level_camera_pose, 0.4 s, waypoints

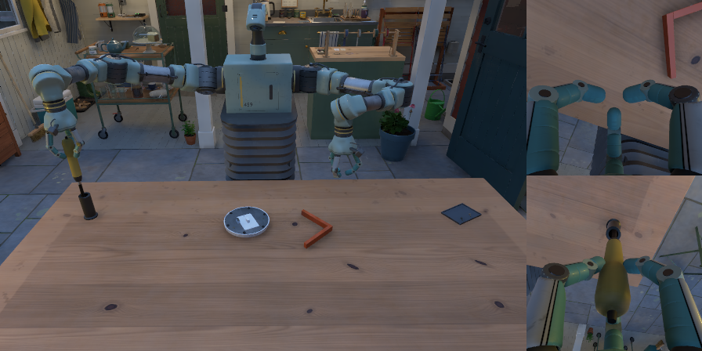R -637 529 1047, 0 100 0, -97 0 26, 26, tips 0 -21 146, 16 12 145, -20 9 147. L 265 646 1085, 4 100 -8, -57 -4 -82, 24, tips 0 20 132, 17 -10 132, -17 -10 133. Base. Camera 1545, -1 51 86, 100 1 0
R341632512500600500403500526026t500500500i500500500m500500500 L566661521504600492443496418024t500500500i500500500m500500500 B500500500

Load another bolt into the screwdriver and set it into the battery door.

R341623512500600500403500526011t500531482i467480474m538477471 L566661521504600493443496418024
